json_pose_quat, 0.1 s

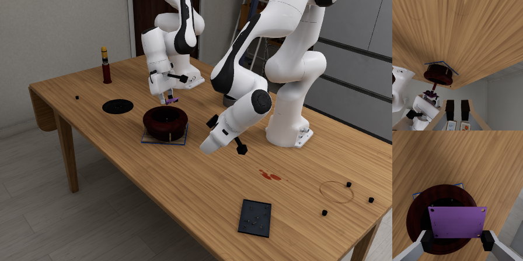R 431 19 176, 1 38 -92, 84 50 22, 67. L 495 360 185, 0 -65 -76, 94 25 -22, 10. Camera 1236 1090 859, -57 -63 -53, -75 66 3
{"right": {"position": [0.431, 0.019, 0.176], "rotation": [0.088, -0.467, -0.862, -0.175], "gripper": 0.067}, "left": {"position": [0.495, 0.360, 0.185], "rotation": [0.201, 0.541, 0.766, -0.283], "gripper": 0.010}}

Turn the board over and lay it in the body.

{"right": {"position": [0.428, 0.013, 0.162], "rotation": [0.029, -0.418, -0.905, -0.076], "gripper": 0.057}, "left": {"position": [0.506, 0.403, 0.172], "rotation": [0.145, 0.531, 0.806, -0.218]}}
